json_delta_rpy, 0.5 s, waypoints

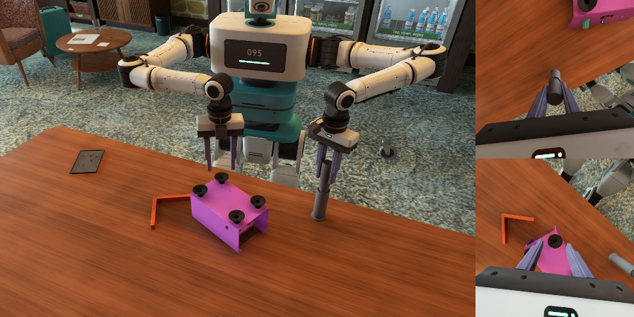R 431 -38 171, 0 -1 -100, -34 94 0, 60. L 400 275 165, 1 1 -100, -50 -87 -1, 32. Base. Camera 1281 219 837, -79 -19 -59, -24 97 0

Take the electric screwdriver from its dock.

{"right": {"position": {"x": -0.1, "y": -0.1, "z": 0.0}}, "left": {"position": {"x": -0.1, "y": -0.6, "z": 18.6}, "rotation": {"roll": -0.2, "pitch": 0.2, "yaw": 0.0}, "grip": 0.17}, "base": {"forward": 0.0, "left": -0.1, "turn_left": 0.0}}
